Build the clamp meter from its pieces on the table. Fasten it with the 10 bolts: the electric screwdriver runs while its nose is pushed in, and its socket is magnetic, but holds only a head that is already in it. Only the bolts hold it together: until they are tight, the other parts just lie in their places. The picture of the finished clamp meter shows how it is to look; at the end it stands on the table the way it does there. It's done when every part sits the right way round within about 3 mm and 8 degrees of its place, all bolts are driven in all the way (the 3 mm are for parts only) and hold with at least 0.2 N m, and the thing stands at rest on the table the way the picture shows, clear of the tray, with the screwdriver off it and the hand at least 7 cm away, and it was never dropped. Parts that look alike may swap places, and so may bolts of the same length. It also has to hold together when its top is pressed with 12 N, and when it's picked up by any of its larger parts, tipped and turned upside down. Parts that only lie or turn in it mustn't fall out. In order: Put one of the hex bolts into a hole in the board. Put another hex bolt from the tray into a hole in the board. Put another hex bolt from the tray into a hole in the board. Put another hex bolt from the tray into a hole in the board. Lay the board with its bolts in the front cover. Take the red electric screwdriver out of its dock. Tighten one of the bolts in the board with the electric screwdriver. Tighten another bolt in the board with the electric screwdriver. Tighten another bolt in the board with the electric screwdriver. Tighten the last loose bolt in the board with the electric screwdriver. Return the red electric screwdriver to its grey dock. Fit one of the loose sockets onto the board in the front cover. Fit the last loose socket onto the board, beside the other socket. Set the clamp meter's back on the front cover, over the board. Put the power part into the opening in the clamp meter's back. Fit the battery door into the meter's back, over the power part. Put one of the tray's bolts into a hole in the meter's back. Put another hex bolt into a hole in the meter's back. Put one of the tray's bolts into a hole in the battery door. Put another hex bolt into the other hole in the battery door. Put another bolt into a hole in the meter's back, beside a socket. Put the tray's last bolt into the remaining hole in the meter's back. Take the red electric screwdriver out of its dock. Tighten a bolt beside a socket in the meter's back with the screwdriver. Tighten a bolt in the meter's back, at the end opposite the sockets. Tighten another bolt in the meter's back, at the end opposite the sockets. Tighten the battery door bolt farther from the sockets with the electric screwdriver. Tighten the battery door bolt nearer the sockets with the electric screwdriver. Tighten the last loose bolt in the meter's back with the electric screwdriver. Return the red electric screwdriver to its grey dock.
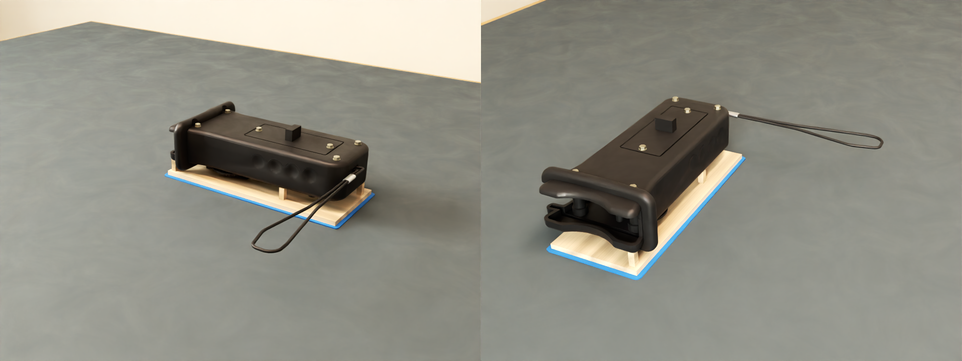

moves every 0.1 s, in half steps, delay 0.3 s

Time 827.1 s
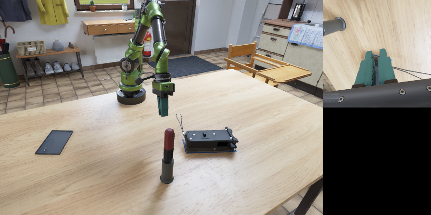C531 R502611417509596473467529590012e487523502

R416464531526550484500
R414464532526550488500
R414464534525550494500
R415464536525550502500
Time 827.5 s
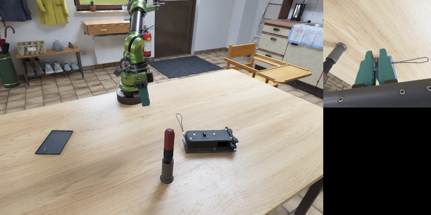C531 R483602425521597485513513598012e469518506

R419466537522548511500
R428472534515544520500
R439476526510538525500
R452482520506528523500
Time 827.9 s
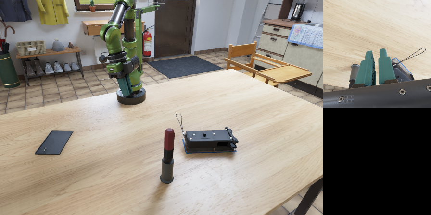C531 R466596431521598494545495589012e460517509

R468488513505518519500
R483494509504510512500
hold
R500500500
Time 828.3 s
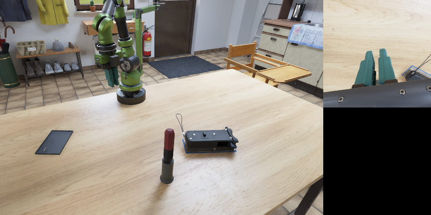C531 R453590438506600499569497572012e446517514

hold
hold
hold
hold
